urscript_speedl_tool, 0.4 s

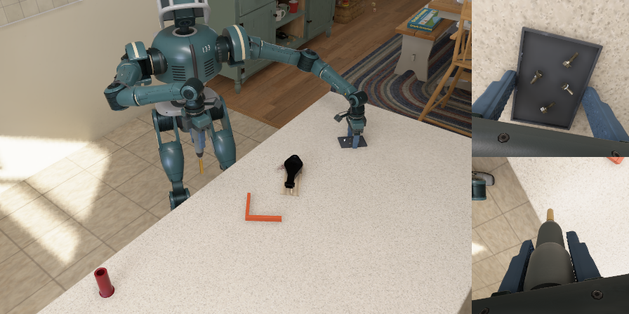R -167 923 1298, 0 100 0, 61 0 -79, 38. L 469 1185 1645, 0 100 0, -5 0 100, 78. Base. Camera 1199, -2 61 79, 100 4 0

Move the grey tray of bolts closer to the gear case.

speedl(in_tool([0.000, 0.000, 0.000, 0.00, 0.00, 0.00]), a=5) # right
rq_move(190) # right
speedl(in_tool([0.000, 0.000, -0.016, 0.00, 0.00, 0.00]), a=5) # left
rq_move(98) # left
set_base([0.000, 0.000, 0.000])
